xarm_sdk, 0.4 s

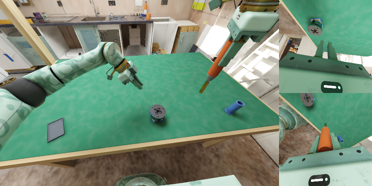R 434 -308 374, 2 -7 -100, 87 -49 5, 33. L 534 -51 187, -16 -59 -79, 97 -26 0, 15. Base. Camera 182 -9 523, 67 -7 -74, -11 -99 0
right.set_servo_cartesian([433.8, -308.4, 373.9, 176.9, 2.9, 60.6])
right.set_gripper_position(255)
left.set_servo_cartesian([534.3, -50.9, 187.3, -179.9, 37.9, 75.0])
left.set_gripper_position(113)
base.move(0.0, 0.0, 0.0)

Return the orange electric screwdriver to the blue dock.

right.set_servo_cartesian([433.9, -404.9, 390.6, 176.1, 4.1, 60.2])
right.set_gripper_position(0)
left.set_servo_cartesian([534.2, -51.1, 187.2, -180.0, 37.8, 75.0])
base.move(0.2, 0.2, 0.0)
